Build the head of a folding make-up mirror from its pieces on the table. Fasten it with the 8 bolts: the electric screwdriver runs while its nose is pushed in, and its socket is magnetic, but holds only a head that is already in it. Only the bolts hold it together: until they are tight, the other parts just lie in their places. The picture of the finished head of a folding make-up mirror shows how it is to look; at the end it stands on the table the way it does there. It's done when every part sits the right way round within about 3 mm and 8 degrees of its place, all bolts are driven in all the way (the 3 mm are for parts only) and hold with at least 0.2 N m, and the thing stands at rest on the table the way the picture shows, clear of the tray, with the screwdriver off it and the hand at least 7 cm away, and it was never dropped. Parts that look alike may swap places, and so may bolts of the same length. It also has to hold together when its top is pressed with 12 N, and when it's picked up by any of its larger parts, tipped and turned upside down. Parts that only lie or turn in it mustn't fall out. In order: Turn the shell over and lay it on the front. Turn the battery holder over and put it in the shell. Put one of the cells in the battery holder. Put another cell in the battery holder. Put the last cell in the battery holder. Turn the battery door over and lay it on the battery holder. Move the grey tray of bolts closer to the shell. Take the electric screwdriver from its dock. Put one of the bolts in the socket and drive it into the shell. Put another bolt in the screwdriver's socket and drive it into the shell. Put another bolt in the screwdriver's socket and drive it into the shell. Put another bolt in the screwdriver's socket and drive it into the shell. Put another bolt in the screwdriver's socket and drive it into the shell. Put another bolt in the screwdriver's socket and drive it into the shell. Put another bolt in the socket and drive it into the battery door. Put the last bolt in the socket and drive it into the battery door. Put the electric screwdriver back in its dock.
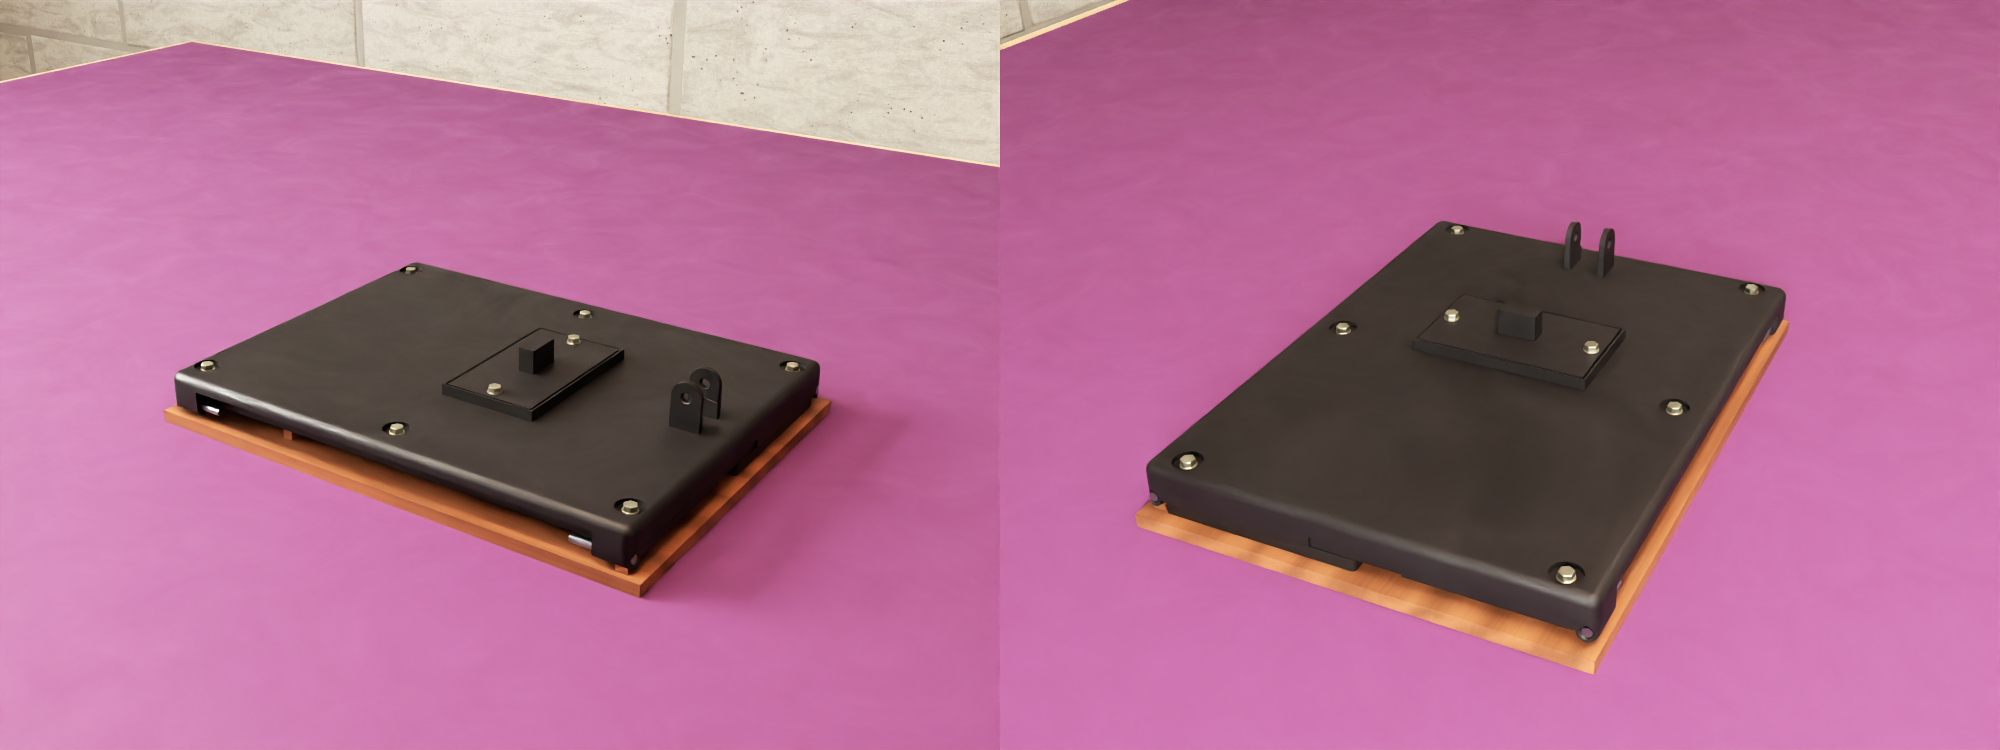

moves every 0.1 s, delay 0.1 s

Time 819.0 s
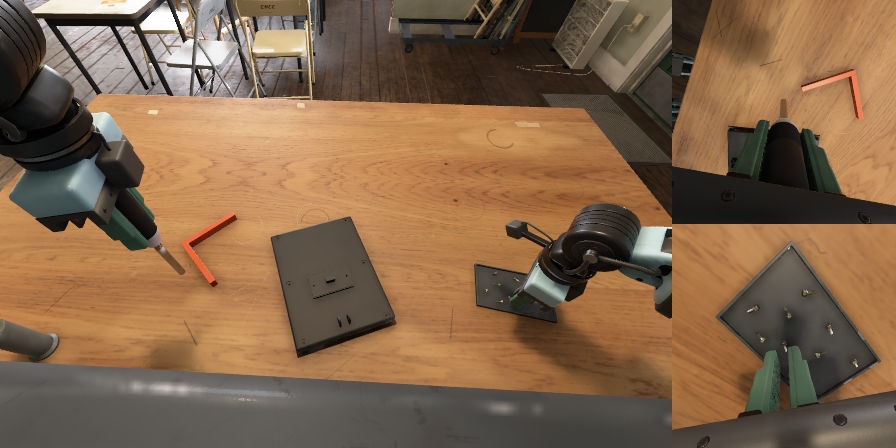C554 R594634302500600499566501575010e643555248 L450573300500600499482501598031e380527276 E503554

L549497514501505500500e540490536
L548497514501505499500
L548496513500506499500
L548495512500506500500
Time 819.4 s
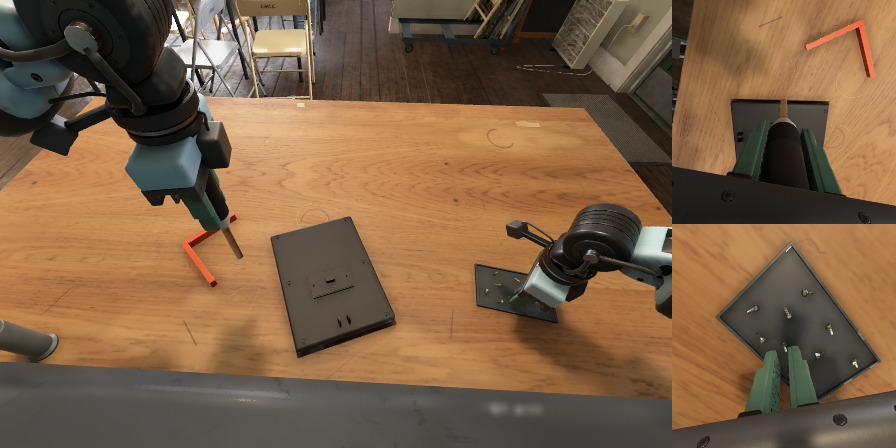C554 R594634301500600499566501575010e643555247 L471571306500600499490501600031e399524291 E503554

L547495512501505500500e545492521
L548495513501505499500
L547496514500505499500
L542497513500505500500
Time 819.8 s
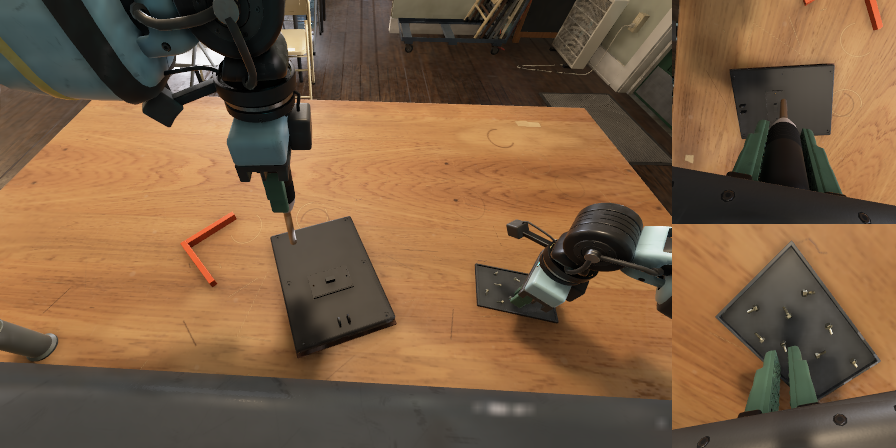C554 R594633301500600499566501575010e643555247 L493569312500600499499501600031e420521299 E503554

L534498511501504500500
L523498507
L514498504501502499500
L506499502
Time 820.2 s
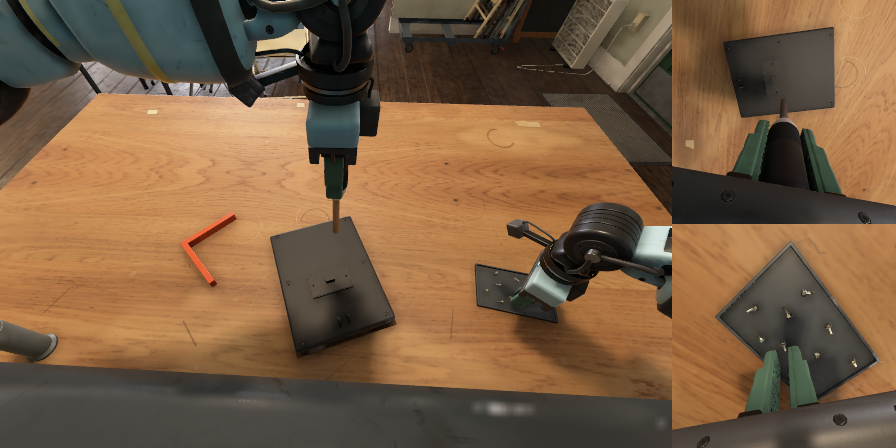C554 R594633301500600499566501575010e643555247 L506568316500600500503500600031e431521302 E503554

L501499501500500500500
hold
hold
hold
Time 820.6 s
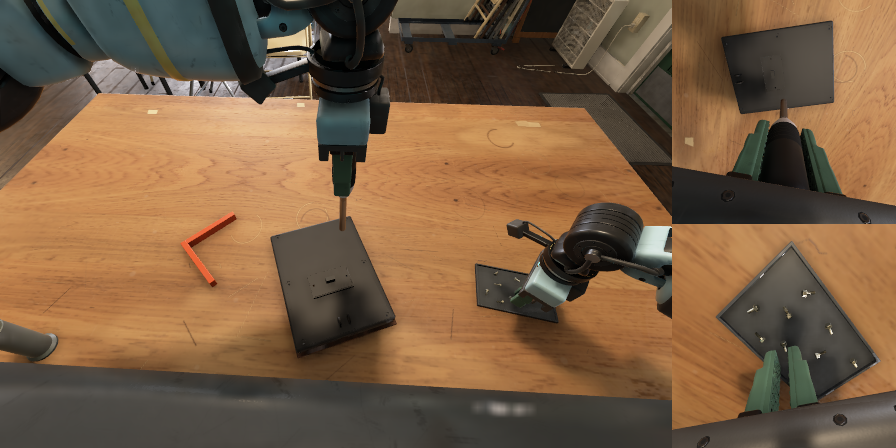C554 R594633301500600499566501575010e643555247 L507568316500600500504500600031e432521302 E503554

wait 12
R501501500
R501503500
R502504499
R502504499500499500500
R502504499
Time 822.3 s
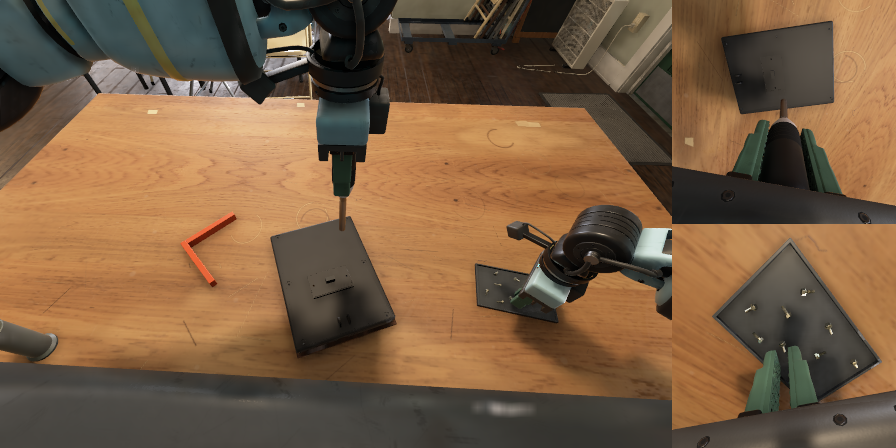C554 R595635301500600499565501576010e643555247 L507568316500600500504500600031e432521302 E503554

R501504499
R500504500
R500503500
R500503500
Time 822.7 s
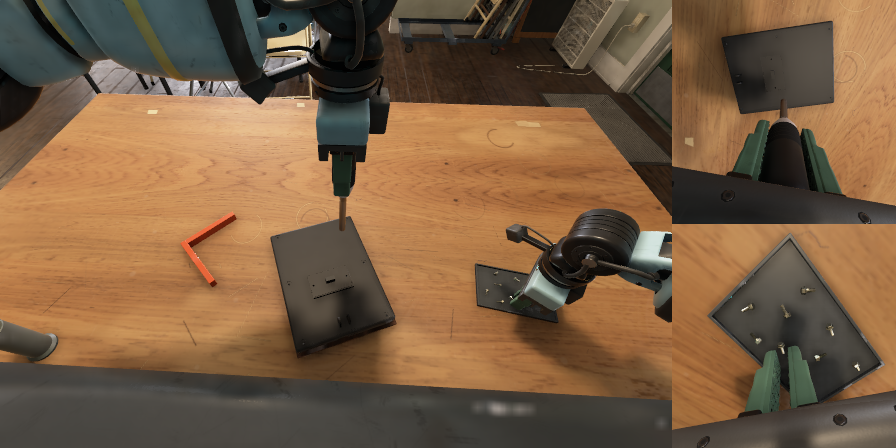C554 R595636301500600499565501576010e643556247 L507568316500600500504500600031e432521302 E503554

R500503499
R500502499
R500500500
hold
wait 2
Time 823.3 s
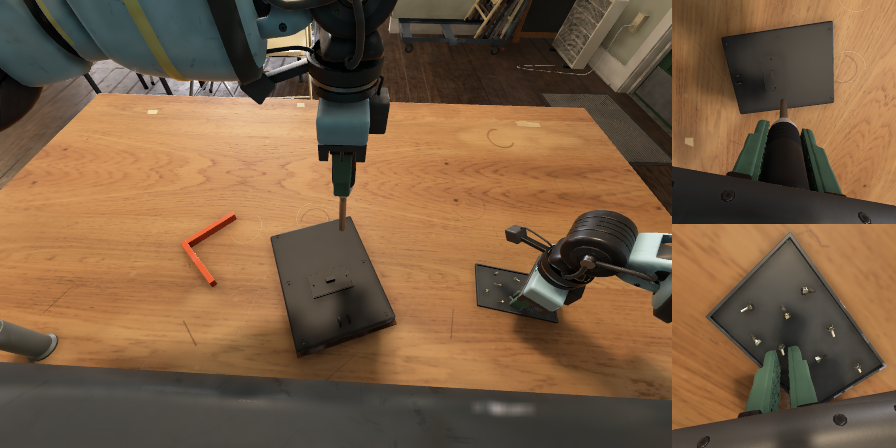C554 R595637301500600499565501576010e643556247 L507568316500600500504500600031e432521302 E503554

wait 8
R500500499
hold
hold
R500500500500499500500
R500499500
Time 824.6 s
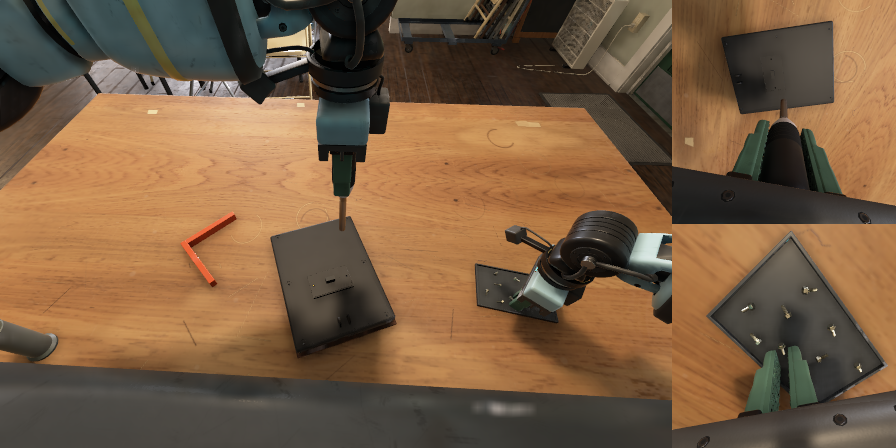C554 R595637301500600499565501576010e643556247 L507568316500600500504500600031e432521302 E503554

hold
hold
R500500500500500500497
hold
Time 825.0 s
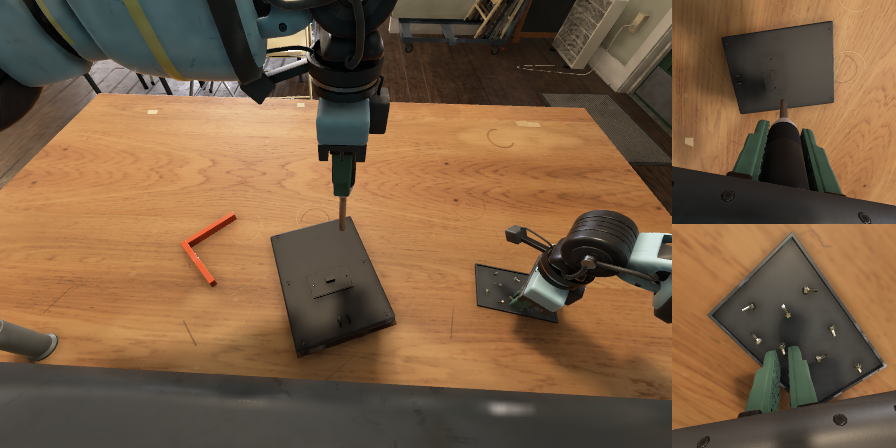C554 R595637301500600499564501576010e643556247 L507568316500600500504500600031e432521302 E503554

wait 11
R499500501
hold
R499501501
R499501501
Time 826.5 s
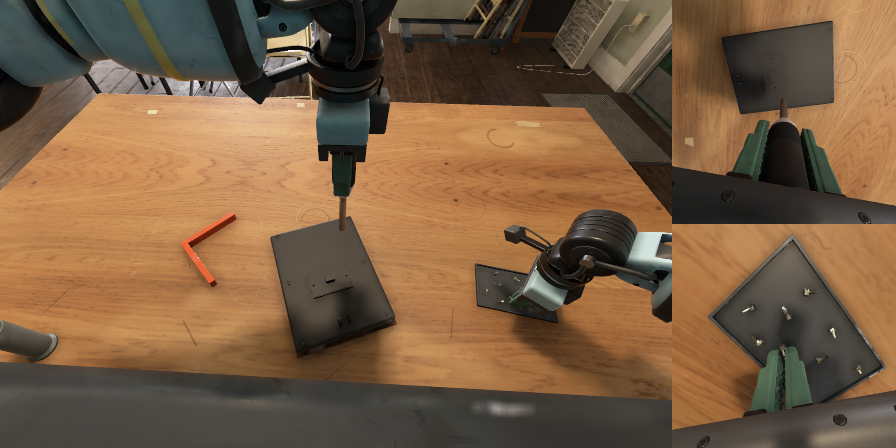C554 R595637301500600499564501576005e643556247 L507568316500600500504500600031e432521302 E503554

hold
R500501500
hold
hold
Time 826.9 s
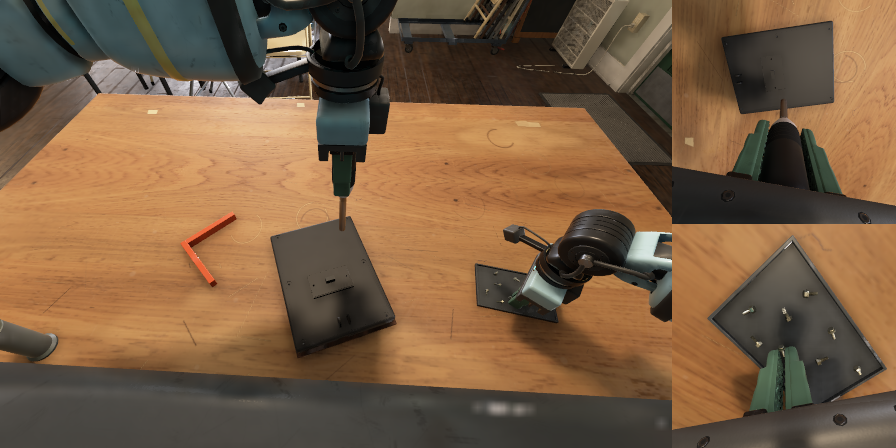C554 R595637301500600499564501576005e643556248 L507568316500600500504500600031e432521302 E503554

hold
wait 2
R500501500500500500497
hold
hold
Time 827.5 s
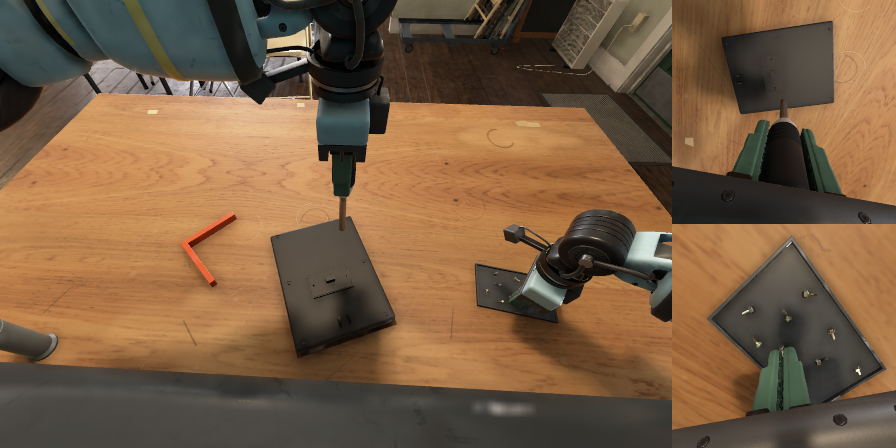C554 R595637301500600499565500576002e643556248 L507568316500600500504500600031e432521302 E503554

hold
hold
R499501500500500500507
hold
hold
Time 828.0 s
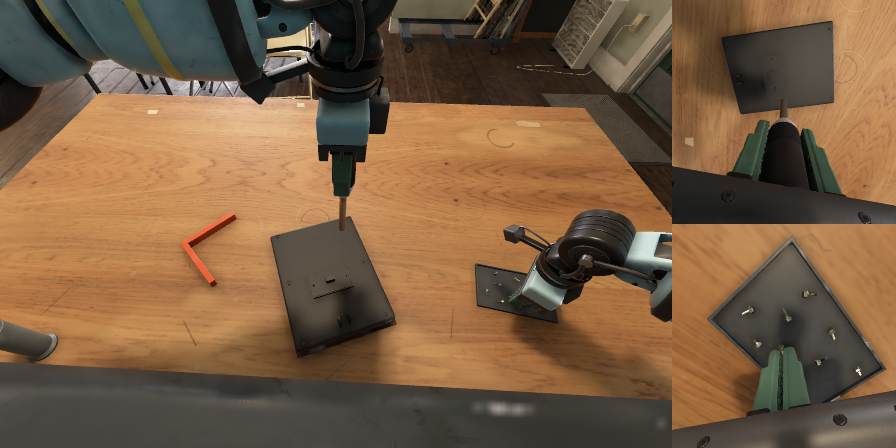C554 R594637301500600500565500576002e643556248 L507568316500600500504500600031e432521302 E503554

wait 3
R500500500
R500497500
R501489500
R501479500
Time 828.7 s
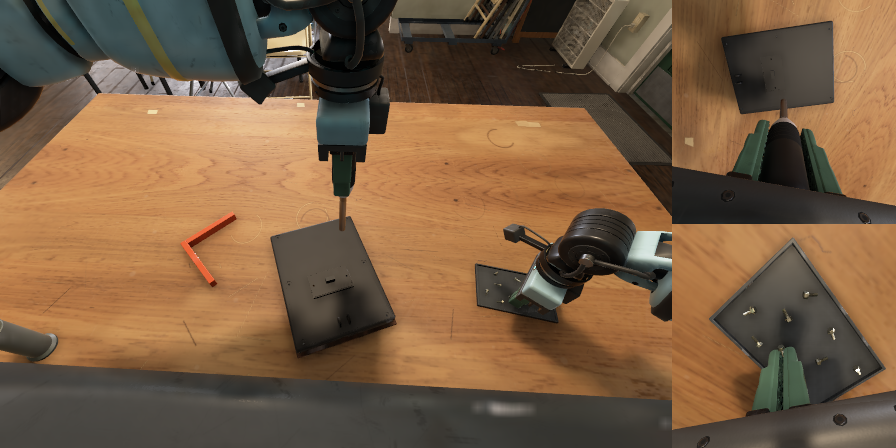C554 R594636301500600499564501576002e643556248 L507568316500600500504500600031e432521302 E503554

R499468500500500501500
R495463501499498504500
R487471503499494511500
R479481506499490517500
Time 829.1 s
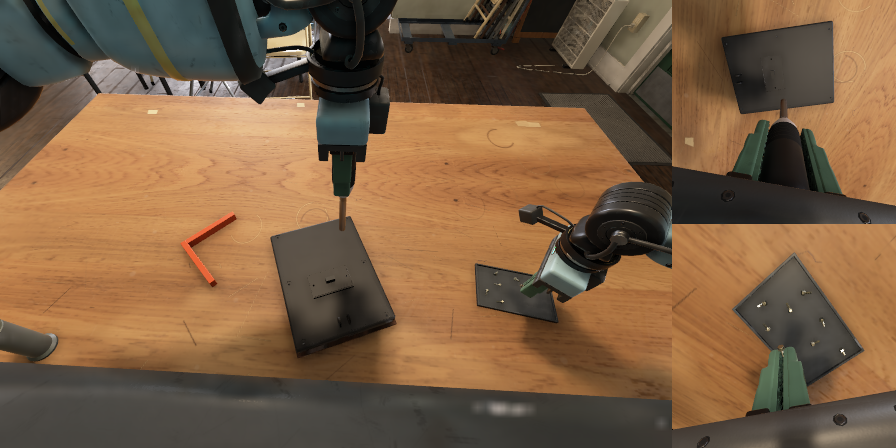C554 R592621302492600499561506579002e645551245 L507568316500600500504500600031e432521302 E503554

R473488508499487523500
R470491509501486526500
R470492509502487527500
R470492510503487528500
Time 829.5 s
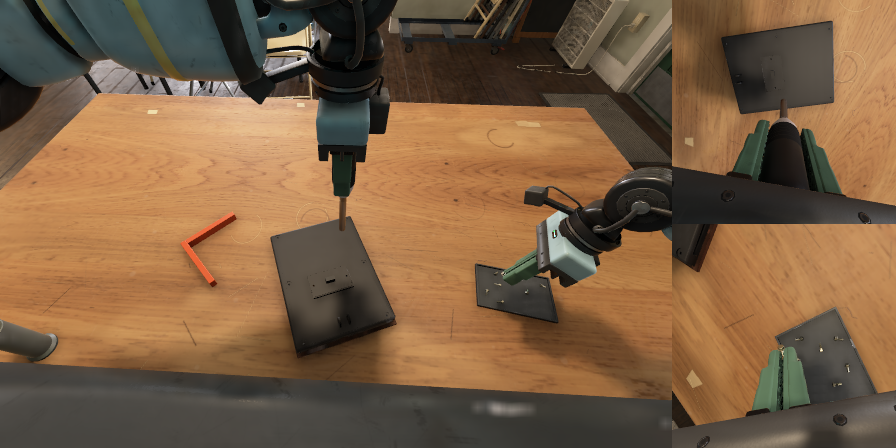C554 R579616306457590494538524589002e644553246 L507568316500600500504500600031e432521302 E503554

R469492509505488528500
R469491509507489528500e495512507
R470490509508490528500
R471490510508490528500
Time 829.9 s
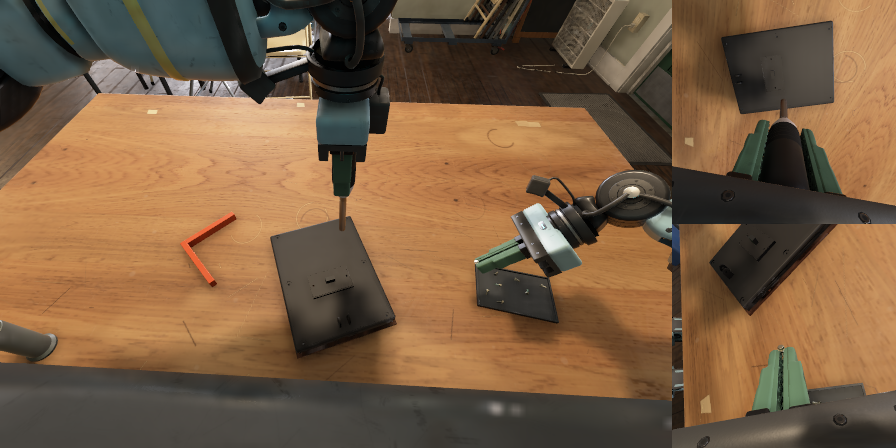C554 R565612310424565490510526596002e642559249 L507568316500600500504500600031e432521302 E503554

R472490510509492528500
R472489509510493528500
R473488509511495528500
R476488509510496526500
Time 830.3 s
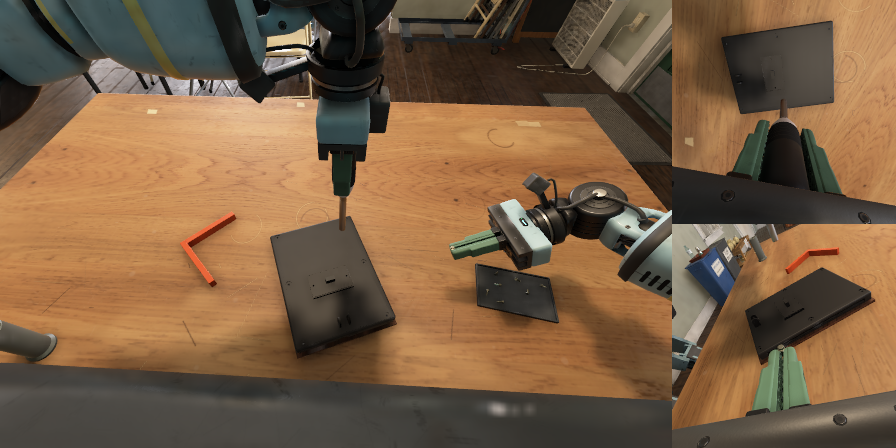C554 R553607314405529488491512599002e636571253 L507568316500600500504500600031e432521301 E503554

R482490507508497521500
R488493505506498514500
R494497502503500507500
R498499500
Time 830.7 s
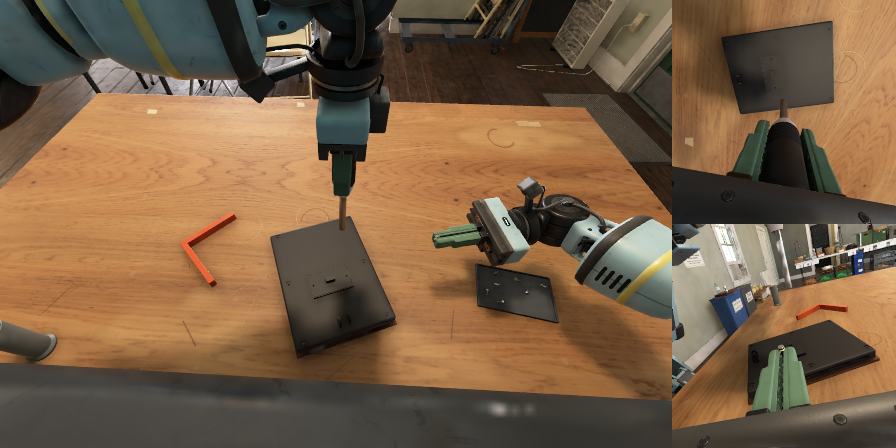C554 R547604316401508487487500599002e630579255 L507568316500600500504500600031e432521301 E503554

R500500499500500500500
hold
hold
L502499500
L504500500
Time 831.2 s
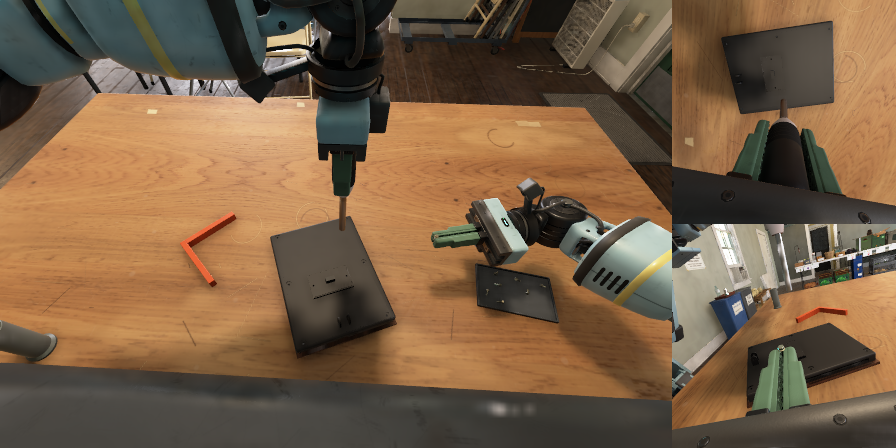C554 R547604316401507487487500599002e630579255 L507568316500600500504500600031e432521301 E503554

L508500500
L513500501
L517500501
L520501501
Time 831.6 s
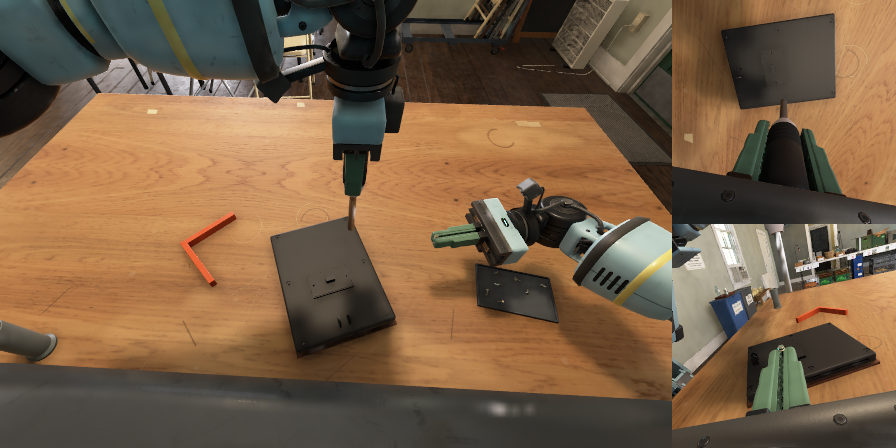C554 R547604316401508487487500599002e630579255 L512568316500600500504500600031e435521302 E503554

L522502501
L522501501
R499500500 L521501501
R498500500 L519501501
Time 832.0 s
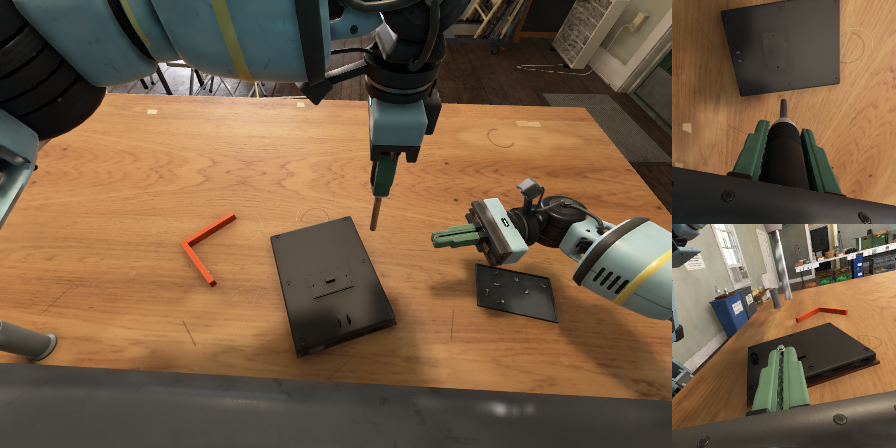C554 R547604316401508487487500599002e630579255 L522569317500600500504500600031e447521302 E503554

R495500499 L517502501
R490501498 L514502500
R484502498 L513502500
R480502498 L512502501
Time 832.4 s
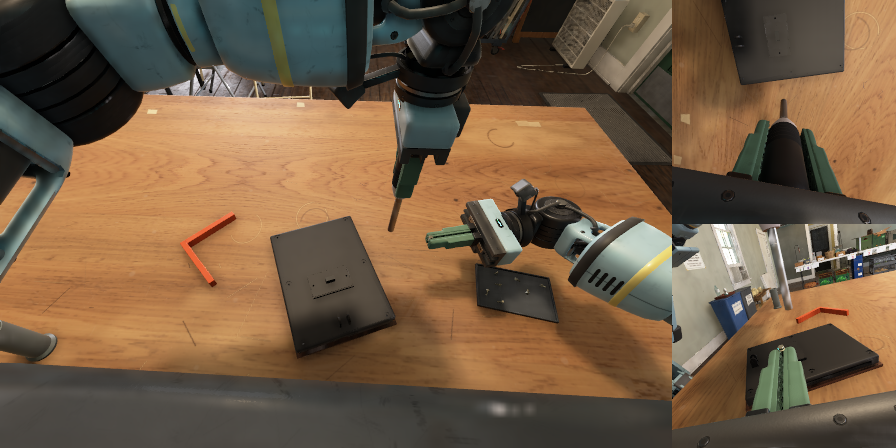C554 R543604316401508487487500599002e629580256 L529570317500600500504500600031e454522302 E503554

R479501497 L511502501
R482501497e495501505 L510502501
R486501498 L508502501
R490501499 L504501501
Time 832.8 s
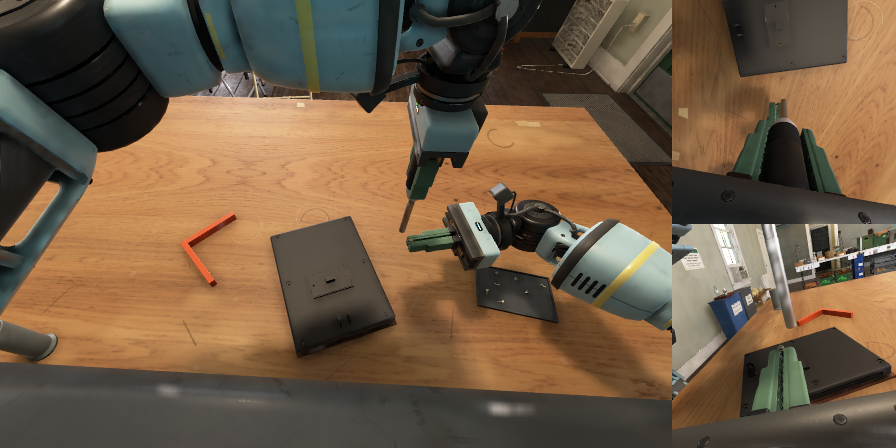C554 R535605315401508487487500599002e627581258 L533572318500600500504500600031e458523301 E503554

R494501499 L502501500
hold
hold
R500500500
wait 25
L500500499
L499502496
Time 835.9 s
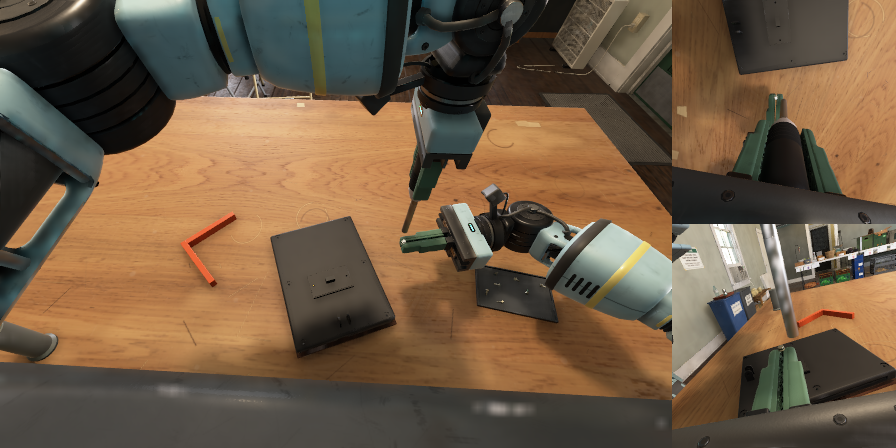C554 R533605315401508487487500599002e626582258 L534572318500600500504500600031e459523301 E503554

L499504493
L500504492
L500503494
L501503497
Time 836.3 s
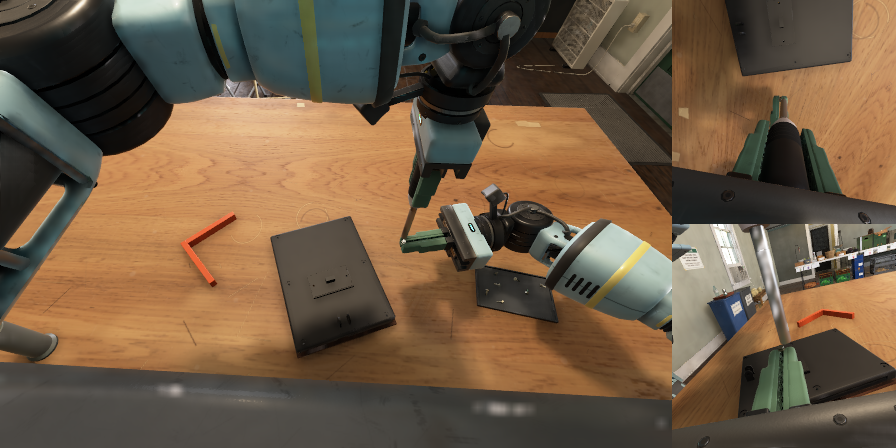C554 R533605315401508487487500599002e626582258 L534574316500600500504500600031e458524301 E503554

L501502499
L501501499
L500501499
L500501498
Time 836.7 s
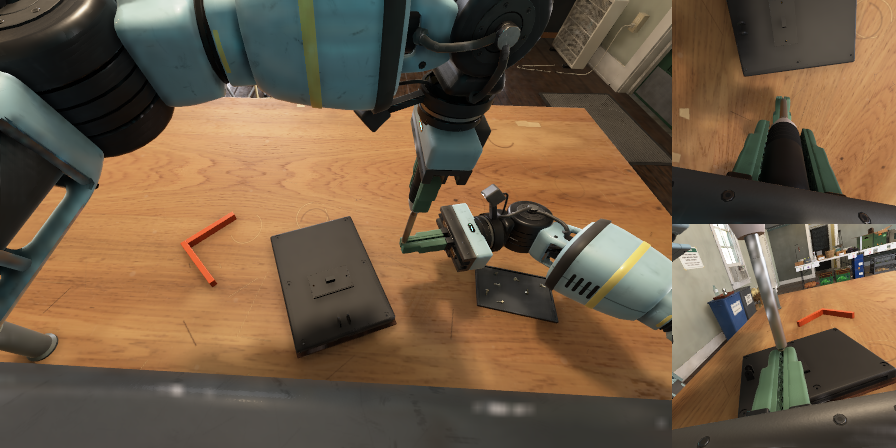C554 R533606314401508487487500599002e626582258 L534575315500600500504500600031e458524301 E503554

L500501498
hold
L500502500
L500503500
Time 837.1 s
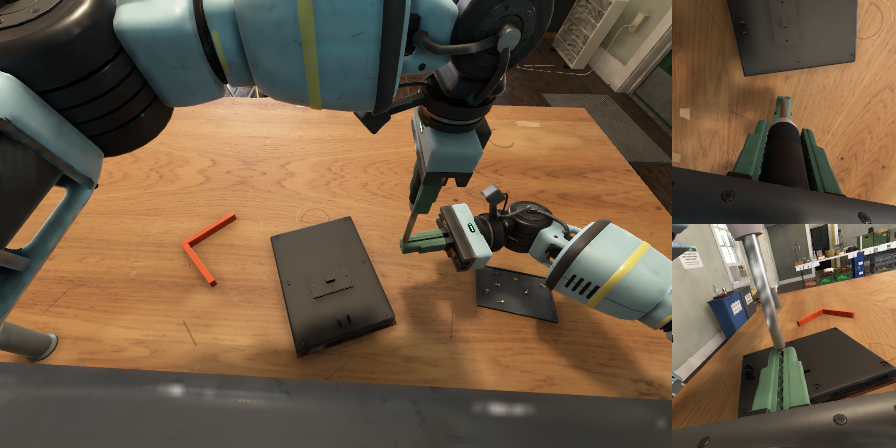C554 R533606314401508487487500599002e626582258 L534575314500600500504500600031e458524301 E503554

L500504500
L500504500
L500505500
L499505500
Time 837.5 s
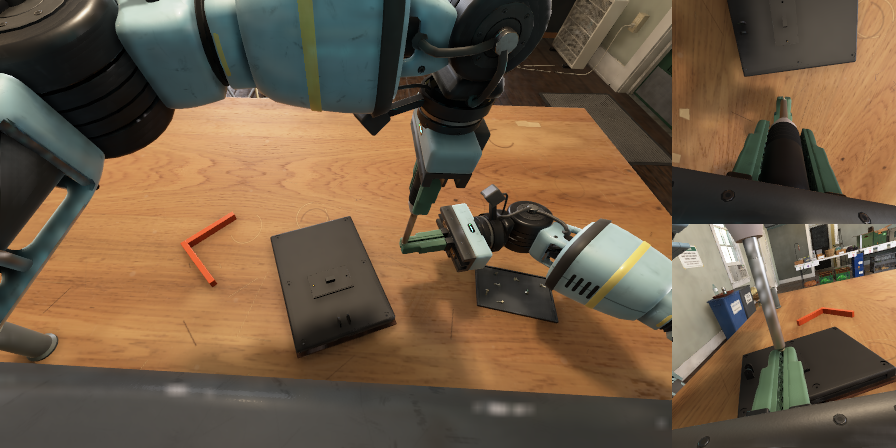C554 R533606315401509487487500599002e626582258 L534576314500600500504500600031e458525301 E503554

hold
L499503500
hold
hold
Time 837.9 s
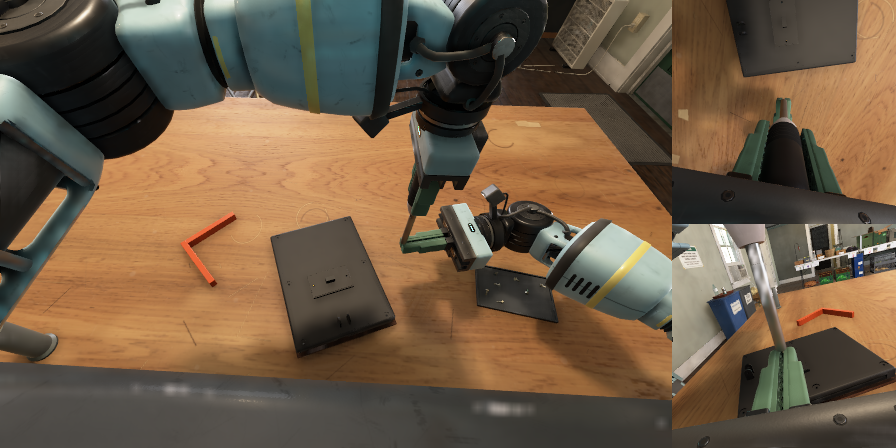C554 R533606314401508487487500599002e626582258 L534576314500600500504500600031e458525302 E503554

L500501500
L500499500
L500497500
hold
hold
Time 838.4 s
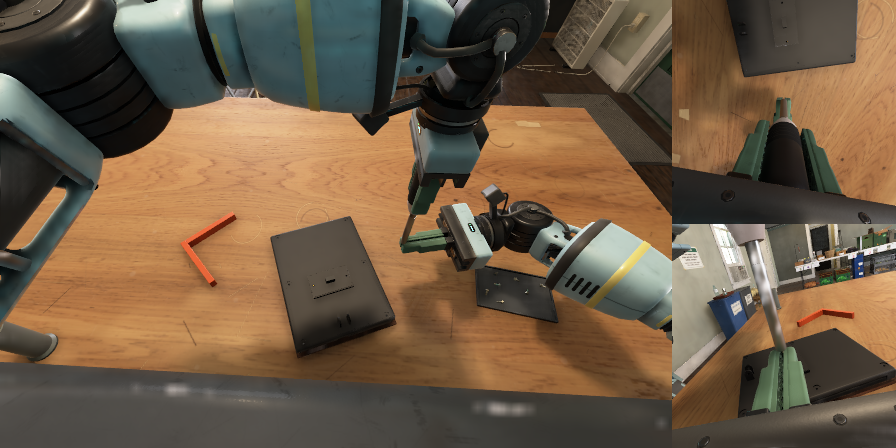C554 R533605315401508487487500599002e626582258 L534575315500600500504500600031e458525301 E503554

hold
hold
R500500500
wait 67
R500500500500500500514
R500500500500500500508
hold
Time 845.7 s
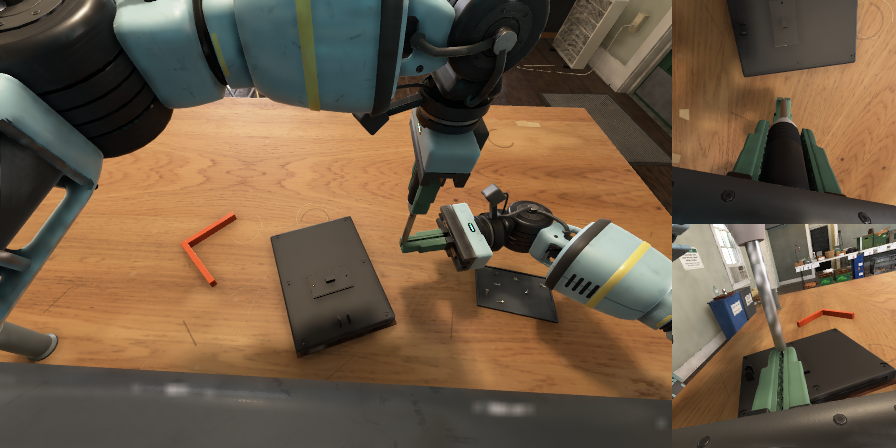C554 R533605315401508487487500599013e626582258 L534575315500600500504500600031e458525301 E503554

hold
hold
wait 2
L500498500
L501496500
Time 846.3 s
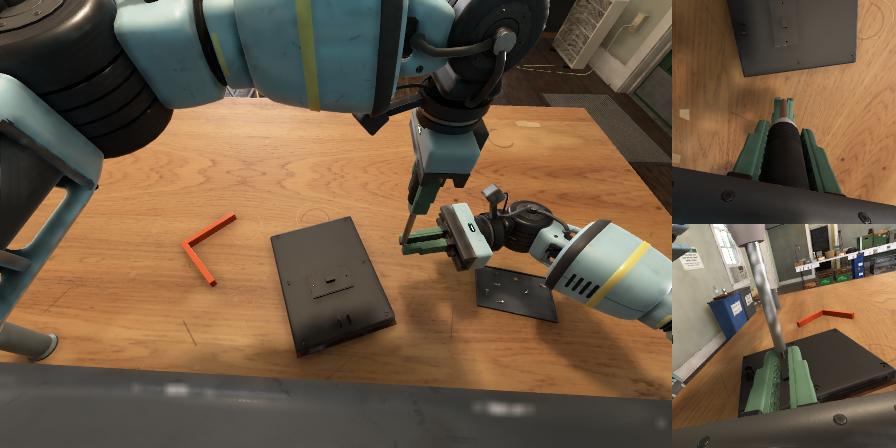C554 R533605315401508487487500599010e626582258 L534575315500600500504500600031e458525301 E503554

R503500500 L499495500
R506500501 L496496500
R511500502 L491502502
R517499502500500499500 L485509505
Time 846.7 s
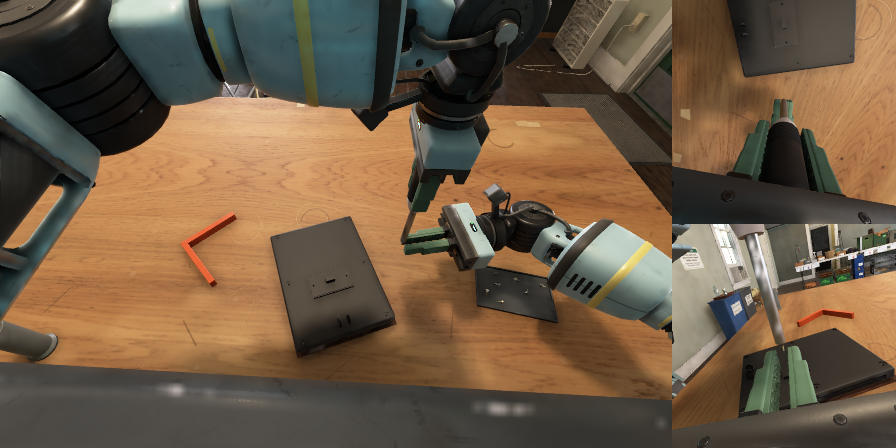C554 R535605315401508487487500599010e627581257 L532574315500600500504500600031e456524302 E503554

R523500501502499496500 L478520508
R526501501505499493500 L473529511
R530505500509498487500 L475534510
R533507497512497482500 L480533508
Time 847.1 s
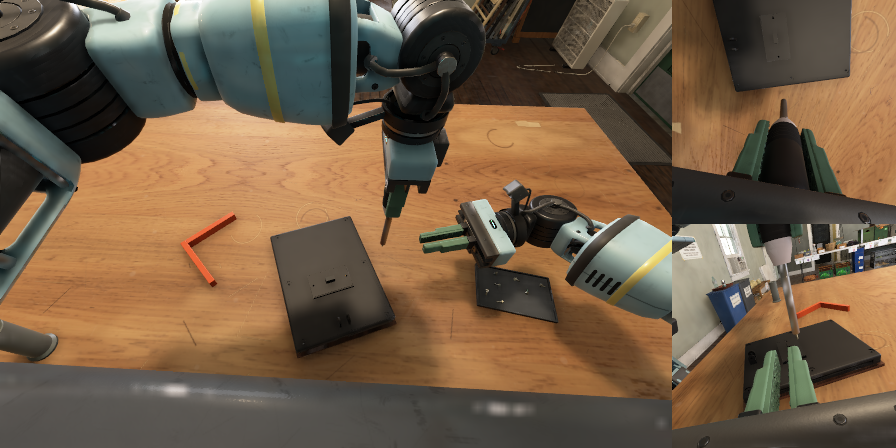C554 R546606315402516486486496599010e632576255 L522585319500600500504500600031e446531304 E503554

R535509495514496478500 L488528505
R536511493515494475500 L495522502
R537511493515493474500e515471492 L498515501
R538511494515492473500 L499510500
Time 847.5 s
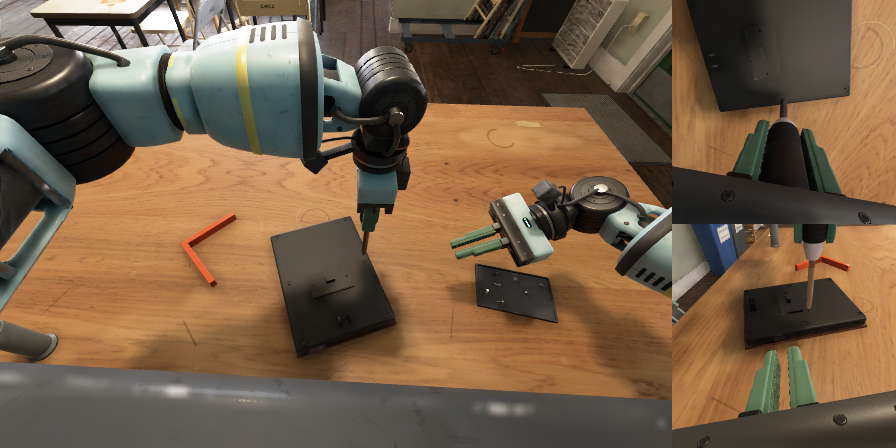C554 R561610313415552487474481595010e639564251 L518596320500600500504500600031e443536304 E503554

R538510496514491473500 L500504500
R538510496512490473500
R539509495511488473500
R540509495510488473500
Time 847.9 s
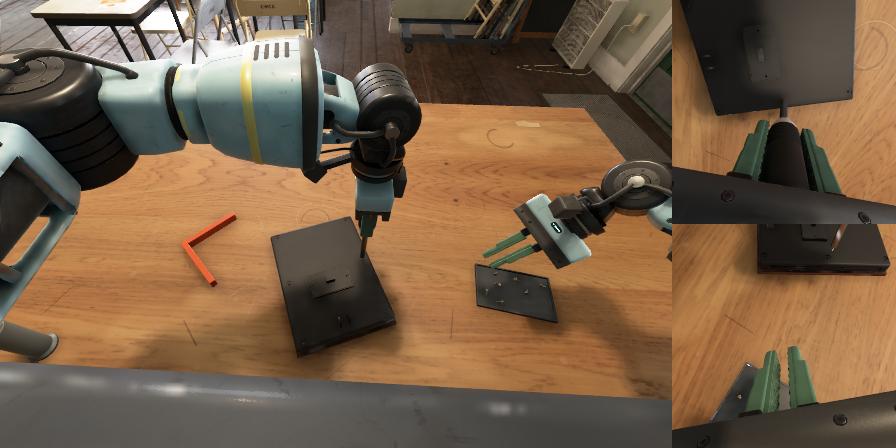C554 R578615311445583491452477585010e643557247 L518599321500600500504500600031e443537304 E503554

R539509494509488473500
R539508494507487474500
R534510496505488477500
R528513497504491481500 L500500500
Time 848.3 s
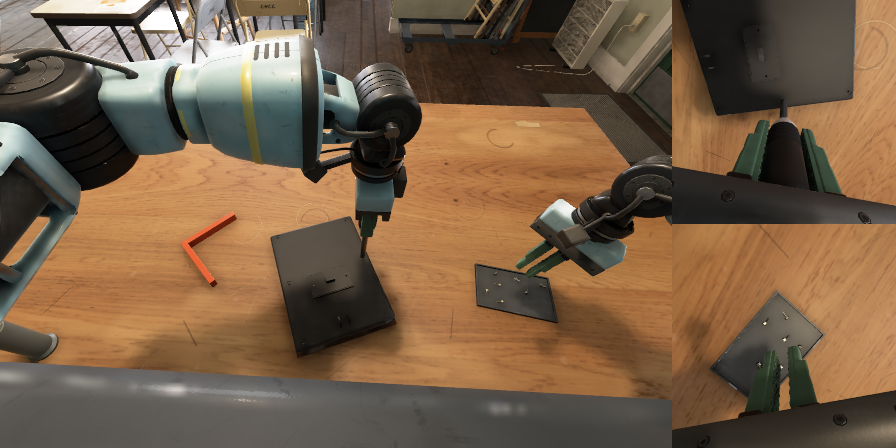C554 R596619309483598496430491571010e644554246 L518598321500600500504500600031e443537304 E503554

R518518497503494487500
R510523498502496492500
R504524499
R501522500 L500499500
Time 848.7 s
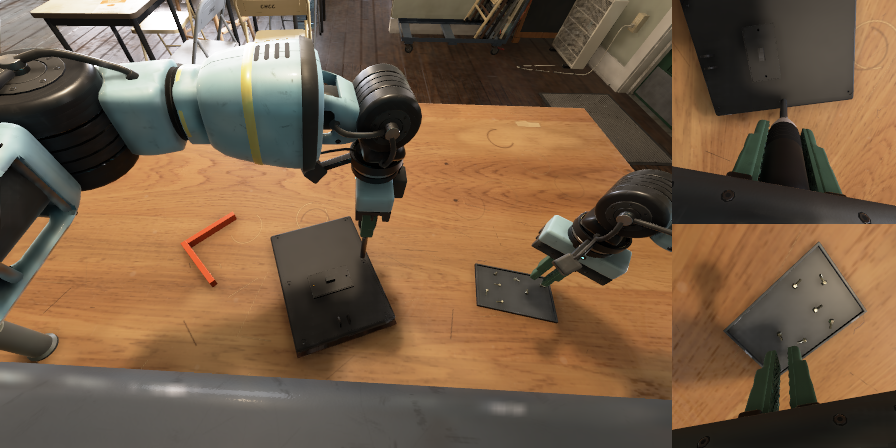C554 R603627308500600499424501565010e644556245 L518599321500600500504500600031e443537304 E503554

R500516500
R500509499
R500505499
hold
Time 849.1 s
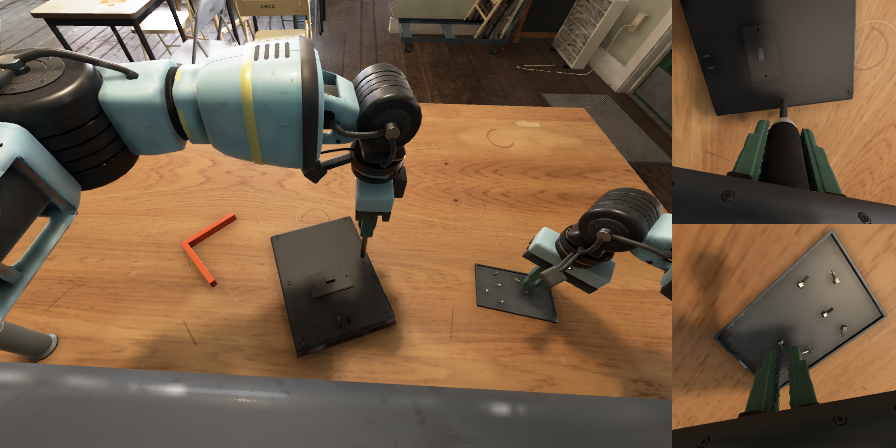C554 R603633308500600499424501565010e643558246 L518599320500600500504500600031e443537304 E503554

hold
hold
hold
hold
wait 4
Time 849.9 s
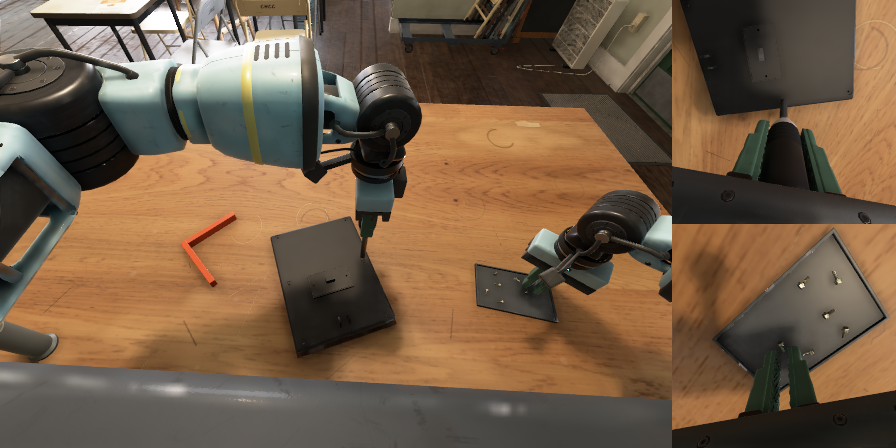C554 R603634308500600499424501565010e643558246 L518599321500600500504500600031e443537304 E503554

hold
hold
hold
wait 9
R501502500500503500500 L501501500
